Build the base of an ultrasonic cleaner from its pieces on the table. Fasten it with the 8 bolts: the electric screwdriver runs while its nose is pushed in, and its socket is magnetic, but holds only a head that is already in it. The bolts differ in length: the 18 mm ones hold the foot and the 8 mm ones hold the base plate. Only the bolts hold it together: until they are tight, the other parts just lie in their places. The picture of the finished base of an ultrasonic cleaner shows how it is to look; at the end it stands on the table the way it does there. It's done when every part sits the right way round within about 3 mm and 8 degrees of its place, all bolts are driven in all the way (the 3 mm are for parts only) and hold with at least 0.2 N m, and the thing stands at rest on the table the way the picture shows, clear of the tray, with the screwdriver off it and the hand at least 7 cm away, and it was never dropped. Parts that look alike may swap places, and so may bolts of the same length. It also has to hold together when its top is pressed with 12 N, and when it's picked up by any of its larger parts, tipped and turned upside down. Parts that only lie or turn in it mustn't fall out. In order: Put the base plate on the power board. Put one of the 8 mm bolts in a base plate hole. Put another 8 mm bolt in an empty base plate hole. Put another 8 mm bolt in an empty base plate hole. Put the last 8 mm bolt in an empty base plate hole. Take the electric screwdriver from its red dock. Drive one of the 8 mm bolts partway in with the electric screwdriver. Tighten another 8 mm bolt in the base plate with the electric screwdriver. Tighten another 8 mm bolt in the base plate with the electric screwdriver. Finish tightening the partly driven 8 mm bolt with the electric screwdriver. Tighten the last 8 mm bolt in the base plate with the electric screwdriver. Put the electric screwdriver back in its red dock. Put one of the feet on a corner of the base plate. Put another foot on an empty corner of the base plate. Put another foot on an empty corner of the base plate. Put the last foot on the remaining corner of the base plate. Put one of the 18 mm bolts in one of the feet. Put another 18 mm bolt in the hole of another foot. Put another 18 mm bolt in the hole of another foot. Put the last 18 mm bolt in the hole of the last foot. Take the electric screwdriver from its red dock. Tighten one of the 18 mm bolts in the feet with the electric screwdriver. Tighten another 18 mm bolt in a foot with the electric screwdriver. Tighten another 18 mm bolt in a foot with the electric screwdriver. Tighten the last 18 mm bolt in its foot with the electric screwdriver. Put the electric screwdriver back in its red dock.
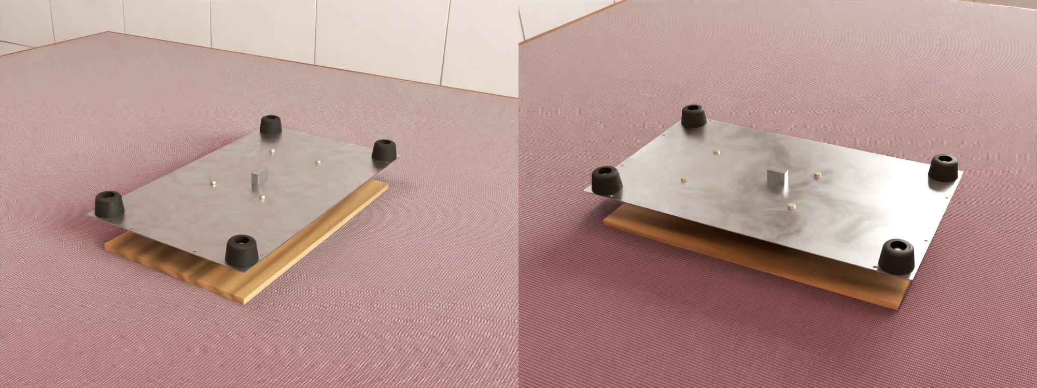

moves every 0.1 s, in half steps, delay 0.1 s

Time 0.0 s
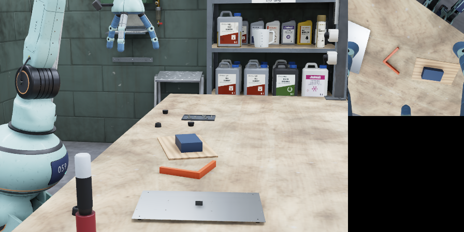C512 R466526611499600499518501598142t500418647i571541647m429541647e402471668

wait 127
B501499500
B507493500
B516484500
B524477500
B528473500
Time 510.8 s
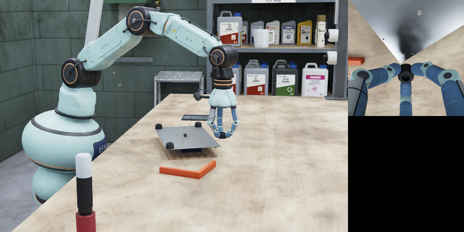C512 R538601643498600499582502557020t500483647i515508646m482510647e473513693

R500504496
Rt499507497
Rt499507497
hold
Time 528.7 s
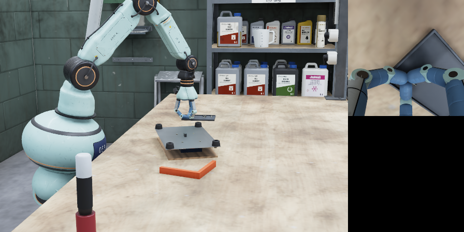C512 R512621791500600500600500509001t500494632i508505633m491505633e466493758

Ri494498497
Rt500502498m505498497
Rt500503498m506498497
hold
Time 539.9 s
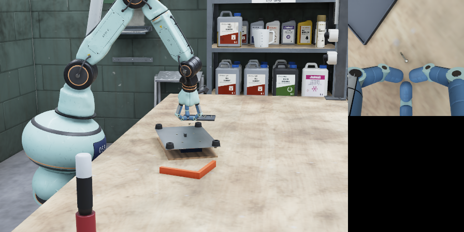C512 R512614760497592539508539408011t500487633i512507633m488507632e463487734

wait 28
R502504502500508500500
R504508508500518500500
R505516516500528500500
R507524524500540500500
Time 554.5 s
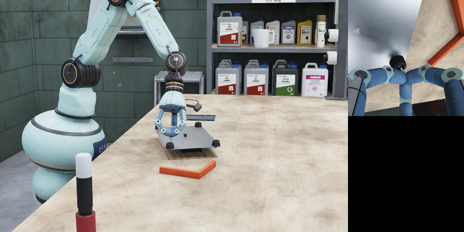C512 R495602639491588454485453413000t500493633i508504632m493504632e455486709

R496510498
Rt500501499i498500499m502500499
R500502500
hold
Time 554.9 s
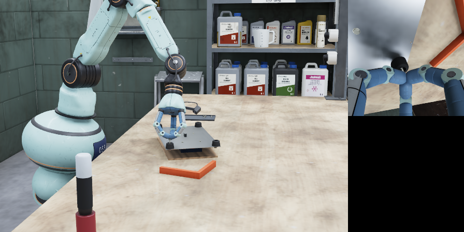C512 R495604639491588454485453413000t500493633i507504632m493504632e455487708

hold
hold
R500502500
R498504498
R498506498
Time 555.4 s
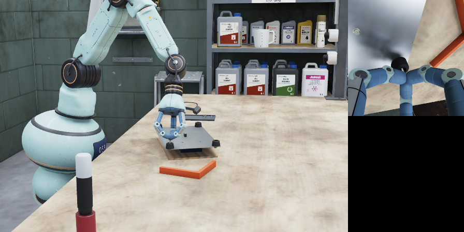C512 R494605639491588454485453413000t500492633i507504632m493504632e455487708

hold
Rm501499499
hold
hold
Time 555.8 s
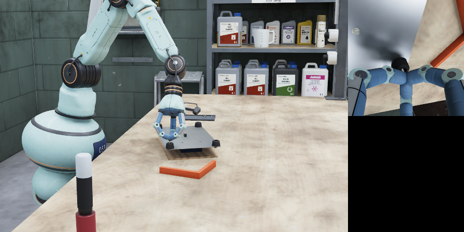C512 R494605639491588454485453413000t500493632i507504632m493504632e455487708

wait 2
R498500498
R498498498
R500494500
R504490502
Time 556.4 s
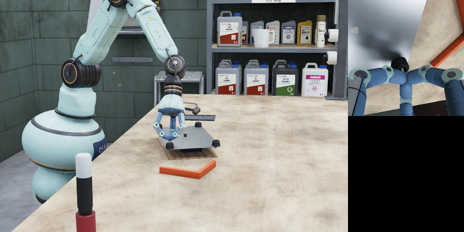C512 R494604639491588454485453413000t500493633i507504632m493504632e455487708

R504488502i499499499
R504490502
hold
hold
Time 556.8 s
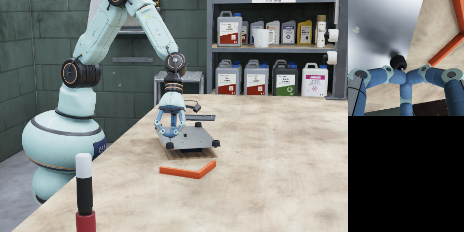C512 R495602639492588454485453413000t500492633i507504632m493504632e454486709

R500498500
hold
R500500500
hold
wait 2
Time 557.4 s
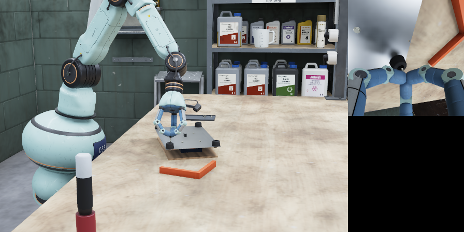C512 R495602639491588454485453413000t500492633i507504632m493504632e454486709

Rm502499499
hold
R500500500502500500500
R498500498510500498500
R498498496516500497500
R498498496518500497500
R500500496516500497500i499499500
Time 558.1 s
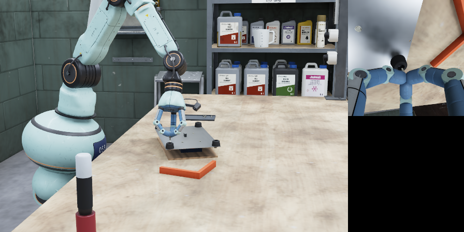C512 R495602639492592461485460409000t500492633i507504632m493504632e453486707

R500500498510500498500
hold
hold
hold
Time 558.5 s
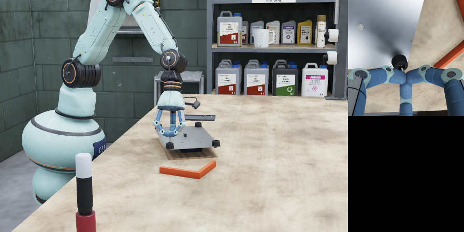C512 R495602639494594467484466407000t500492633i507504632m493504632e453486706

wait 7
R500502500
R498506498
R498510498
R500510498
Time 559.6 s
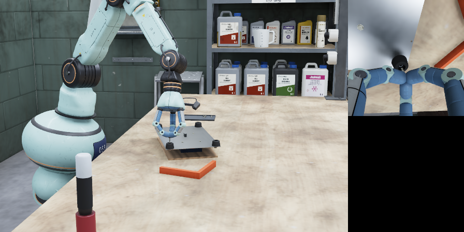C512 R494603638494594467484466407000t500492633i507504632m493504632e453487706

R500508500
hold
R500500500
hold
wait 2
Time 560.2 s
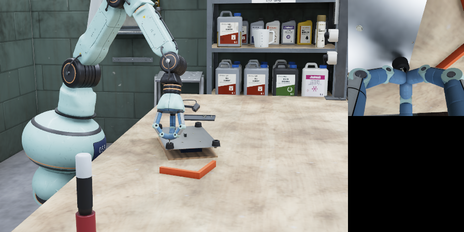C512 R494604638494594467484466407000t500492633i507504632m493504632e454487705

R502502500
R502504500
R502504500
R500502500
hold
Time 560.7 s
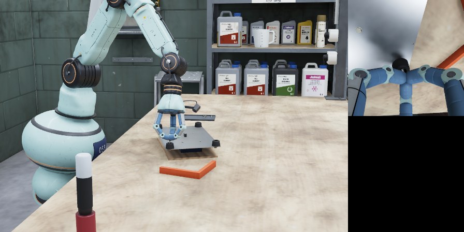C512 R495605638494594467484466407000t500492633i507504632m493504632e454487705

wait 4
R500502500
hold
hold
hold
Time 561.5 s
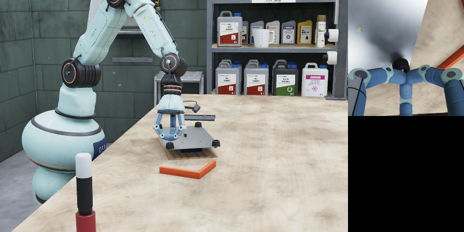C512 R495605638494594467484466407000t500492633i507504632m493504632e454487705

hold
hold
hold
R500502500
R500506500
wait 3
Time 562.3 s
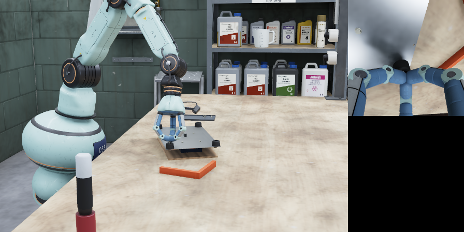C512 R495606638494594467484466407000t500492633i507504632m493504632e454488705

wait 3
Rt500501500i499500500m501500500
Rt500499500i499500500m501500500
Rt500498500i502501500m498501500
Rt500495500i504502500m496502500
Rt500494500i505503500m495503500
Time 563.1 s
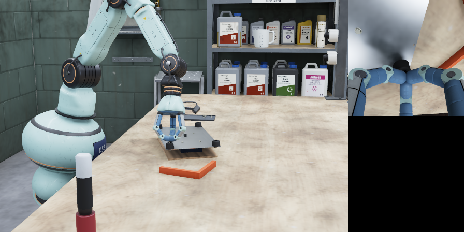C512 R495606638494594467484466407002t500491633i508504632m493504632e454488705

Rt500496500
hold
hold
hold
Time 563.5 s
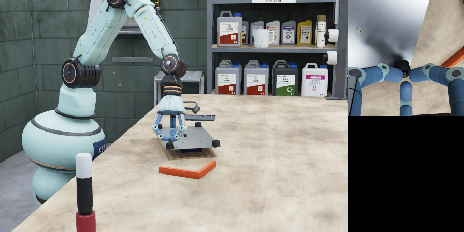C512 R495606638494594467484466407011t500486633i512507633m488507632e454488705

hold
hold
R500498500
R500492500502500500500
R500488500506500500500
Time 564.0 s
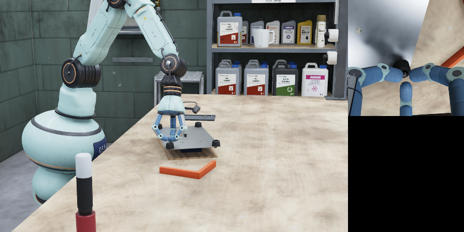C512 R495606638494594467484466407012t500486633i512507633m488507632e454487705

R500482500510500498500
R500478498516500497500
R500472498524500495500
R502472502528500495500
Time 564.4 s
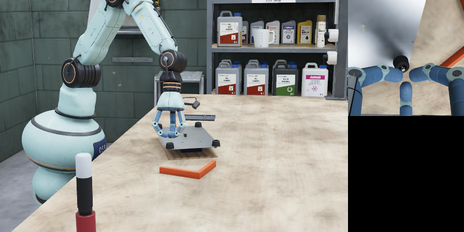C512 R494601639495597476483476404012t500486633i512507633m488507632e452487704

R502472502528500495500
R500476500524500495500
R500482500518500497500
R500490500512500497500
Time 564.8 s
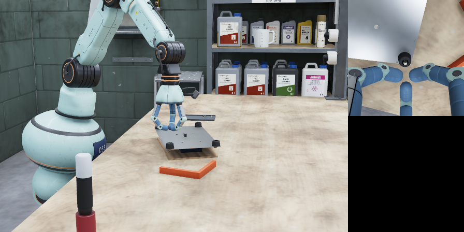C512 R495596639499600495483495402012t500486633i512507633m488507632e450487700

R500496502508500500500
R498498500
hold
hold
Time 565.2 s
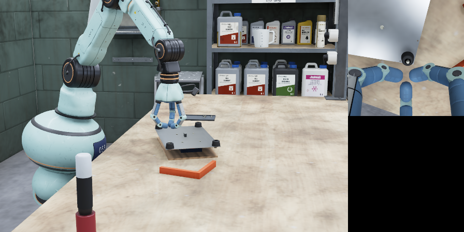C512 R494595640499600500483499401012t500486633i512507633m488507632e450488700

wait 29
R500500502t500498500i502501500m498501500
R503502512
R505502524500502500500i501501500
R510504546500504500500
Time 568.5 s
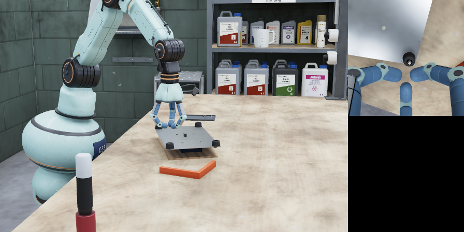C512 R495595642499600499482499402015t500484633i514508633m487508632e450487701

R515504565500506500500
R518504581500506500500
R520504593500506500500
R522504597500506500500
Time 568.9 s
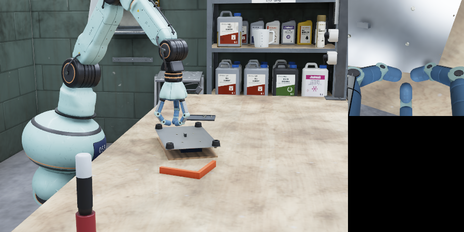C512 R499596659499600499478499402016t500484633i514508633m486508632e449483710

R522504597502508500500
R522504597502508500500
R522504595502506500500
R522504597502506498500
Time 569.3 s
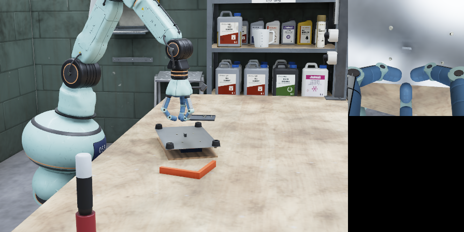C512 R504597680499600499473499404016t500484633i514508633m486508632e448480718

R522504597502508498500
R522504595502508500500
R524506595502506500500
R524504597502506500500
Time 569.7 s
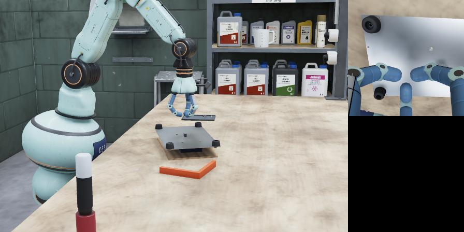C512 R509598701500600499468499405016t500484633i514508633m486508632e448478725

R520502597502508500500
R518502595500508500500
R520506595500508500500
R522508595502506500500
